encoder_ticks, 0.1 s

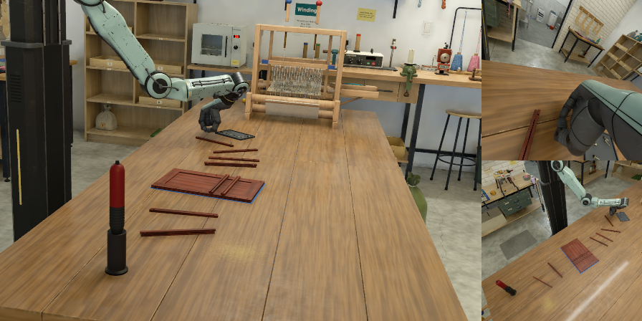R joints -43 32 65 36 -109 -93, 386 428 17, -6 -10 -99, -84 55 -1, 0, tips 22 46 128, 25 66 130, 8 52 81, -13 50 73. Torso joints 611. Base. Camera 1140 -1741 566, -26 93 -28, 96 29 7
1561,2411,2788,2457,804,989,0,22,46,128,25,66,130,8,52,81,-13,50,73,611,0,0,2048

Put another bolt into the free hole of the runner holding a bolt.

1582,2343,2922,2492,813,943,0,23,48,127,25,65,129,8,52,81,-13,49,73,611,0,0,2048
